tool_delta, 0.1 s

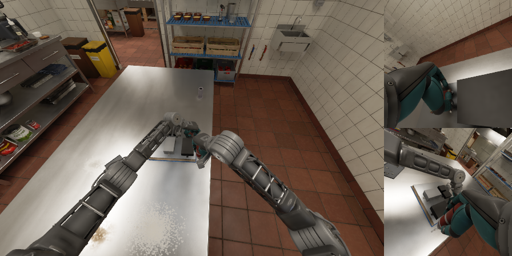R 33 515 259, -1 100 -2, -46 1 89, 27, tips 14 24 124, 23 65 125, 5 66 126, -10 43 55. L 4 695 471, 2 100 0, -93 2 -36, 7, tips 17 -31 106, 18 -62 108, 6 -43 74, -10 -40 66. Base. Head 14 52. Camera 1485, 0 79 61, 100 0 0

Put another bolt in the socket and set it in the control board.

R500500499500500500485t502531489i499485495m500484493r500499500 L499501500500500500493t501495500i501505500m500500500r500500500 B500500500
